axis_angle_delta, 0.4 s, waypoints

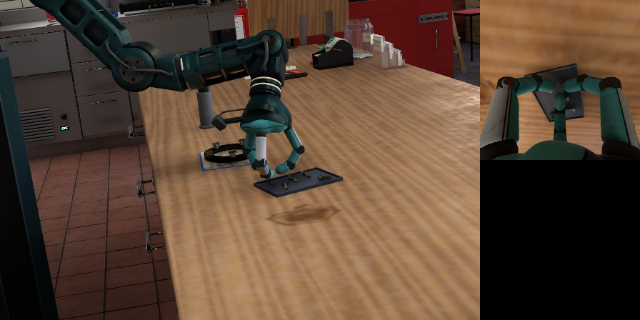R 542 54 784, 0 0 -100, -4 100 0, 16, tips 0 -16 136, 14 8 137, -14 8 136. Base. Camera 995 -1219 1194, -36 89 -27, 93 35 -11

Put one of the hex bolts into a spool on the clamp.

position: -0.1 0.1 -2.5; rotation: -0.03 -0.04 1.00 0.9; gripper: 1.6; thumb: 0.0 0.0 0.0; index: 0.0 0.0 0.0; middle: 0.0 0.0 0.0
base: 0.0 0.0 0.0
